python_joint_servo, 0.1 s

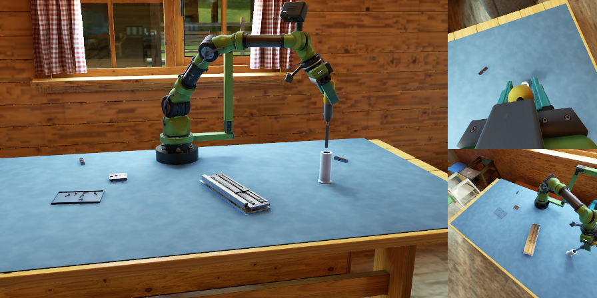R joints -26 38 38 57 -31 72 -47, 377 476 292, 11 51 -85, 99 -15 4, 39. Camera 1844 -194 570, -94 20 -28, 20 98 0
arm.servo_j([-0.459, 0.666, 0.672, 1.000, -0.541, 1.264, -0.826])
arm.gripper.move(0.039)

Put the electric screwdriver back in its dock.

arm.servo_j([-0.438, 0.668, 0.677, 1.068, -0.518, 1.187, -0.804])
arm.gripper.move(0.001)
